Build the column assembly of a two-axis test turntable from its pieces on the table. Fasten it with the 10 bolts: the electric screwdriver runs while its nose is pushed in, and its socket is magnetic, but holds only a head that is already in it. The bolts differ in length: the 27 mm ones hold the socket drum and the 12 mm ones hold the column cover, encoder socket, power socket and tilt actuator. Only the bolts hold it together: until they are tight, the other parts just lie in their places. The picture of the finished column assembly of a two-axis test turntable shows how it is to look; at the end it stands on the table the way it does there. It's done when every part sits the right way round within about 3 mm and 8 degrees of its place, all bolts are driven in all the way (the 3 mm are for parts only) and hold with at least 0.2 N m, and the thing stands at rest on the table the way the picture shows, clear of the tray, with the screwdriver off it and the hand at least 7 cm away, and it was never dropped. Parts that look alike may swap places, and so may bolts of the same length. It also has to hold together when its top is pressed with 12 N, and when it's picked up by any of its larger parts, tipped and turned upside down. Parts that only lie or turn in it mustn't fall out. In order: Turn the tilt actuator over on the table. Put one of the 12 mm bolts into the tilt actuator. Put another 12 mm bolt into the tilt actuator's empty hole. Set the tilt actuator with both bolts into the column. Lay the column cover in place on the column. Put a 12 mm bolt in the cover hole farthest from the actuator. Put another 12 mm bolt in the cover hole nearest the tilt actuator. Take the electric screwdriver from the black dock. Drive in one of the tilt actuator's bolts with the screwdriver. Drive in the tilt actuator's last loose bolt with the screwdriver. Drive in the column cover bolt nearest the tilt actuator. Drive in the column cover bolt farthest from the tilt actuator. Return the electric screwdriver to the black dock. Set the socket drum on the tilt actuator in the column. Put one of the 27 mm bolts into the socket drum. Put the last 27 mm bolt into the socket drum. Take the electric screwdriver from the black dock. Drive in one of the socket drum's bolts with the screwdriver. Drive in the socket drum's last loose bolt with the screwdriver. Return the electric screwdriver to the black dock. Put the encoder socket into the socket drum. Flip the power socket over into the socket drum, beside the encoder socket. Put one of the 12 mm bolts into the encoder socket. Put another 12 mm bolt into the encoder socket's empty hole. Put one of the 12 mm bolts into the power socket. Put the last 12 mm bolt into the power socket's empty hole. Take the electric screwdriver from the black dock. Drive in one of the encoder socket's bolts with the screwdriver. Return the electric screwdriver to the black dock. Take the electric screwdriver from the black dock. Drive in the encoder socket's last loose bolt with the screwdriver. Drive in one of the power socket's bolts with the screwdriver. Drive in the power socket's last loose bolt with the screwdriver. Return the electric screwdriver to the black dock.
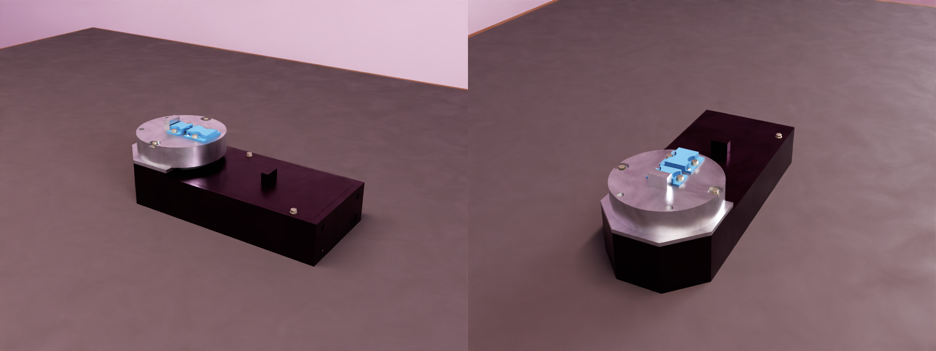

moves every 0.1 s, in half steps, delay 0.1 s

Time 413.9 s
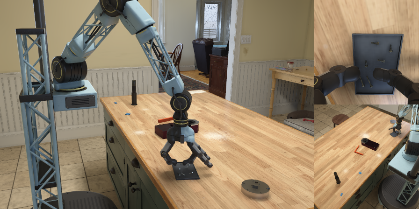C515 R526643534500600499600500504021t500477658i530625657m500521661r470622660e465477551

R500502500499490503500t500506500
R499506498499484506500m500494500
R500508500499478506500t500503500
R499508498499480506500t500498500m500499499
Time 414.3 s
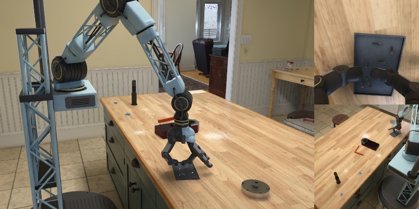C515 R526643534498600499599502511010t500482658i530625657m500516661r470621660e465478550

R499506498500484504500t500501498i500498501m500495497r500502498
Rt500504497i500495504m500491495r500499501
Rt500507496i500493506m500488494r500495504
R500500500498500501500i500492506m500491496r500492506
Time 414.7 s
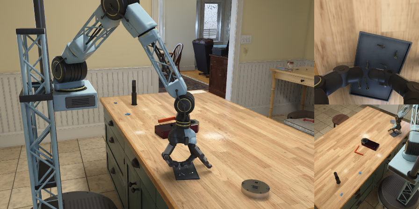C515 R526645534495600499597505523004t500483657i530622659m500511658r470620661e466480549

Rt500500502i500504497m500506504r500505496
Rr500509493
hold
hold
